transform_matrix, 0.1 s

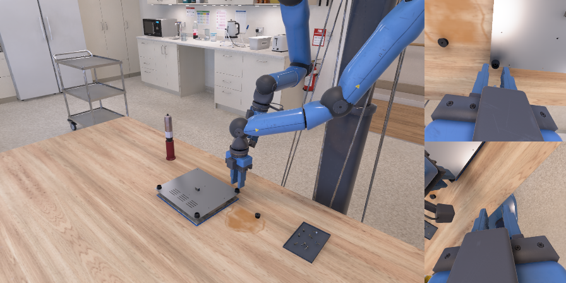R 240 -207 192, 16 -9 -98, -49 -87 0, 32. L 387 -133 76, 0 0 -100, 0 -100 0, 27. Base. Camera 1034 516 694, -56 -70 -44, -78 63 0
right matrix: 0.856 -0.493 0.155 0.240 -0.485 -0.870 -0.091 -0.207 0.180 0.002 -0.984 0.192; gripper: 0.032
left matrix: 1.000 0.004 -0.001 0.387 0.004 -1.000 0.002 -0.133 -0.001 -0.002 -1.000 0.076; gripper: 0.027
base: 0.000 0.000 0.000

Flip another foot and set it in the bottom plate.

right matrix: 0.856 -0.493 0.155 0.240 -0.485 -0.870 -0.091 -0.207 0.179 0.003 -0.984 0.192
left matrix: 1.000 0.004 -0.002 0.387 0.004 -1.000 0.003 -0.134 -0.002 -0.003 -1.000 0.067
